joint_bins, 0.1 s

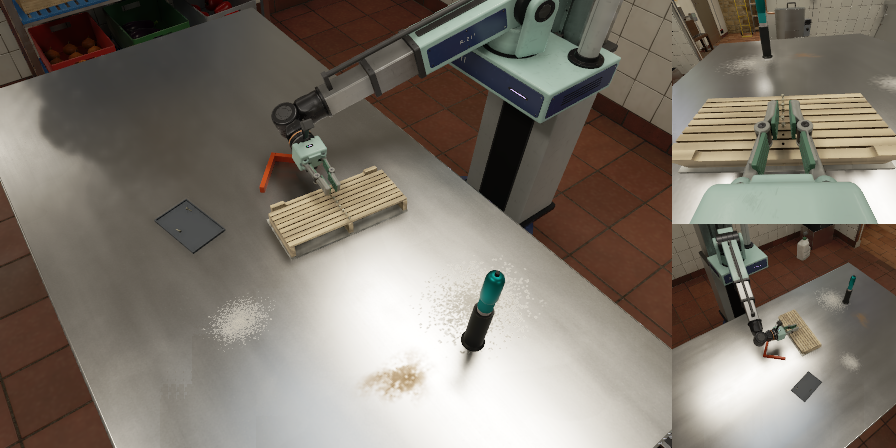R joints 15 71 102 102 79 -95 70, 681 64 80, 11 98 -16, 99 -11 0, 13. Torso joints 605. Base. Camera 1202 821 987, -38 -54 -75, -82 58 0

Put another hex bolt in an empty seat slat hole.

127 135 132 132 113 130 128 37 128 128 128 128
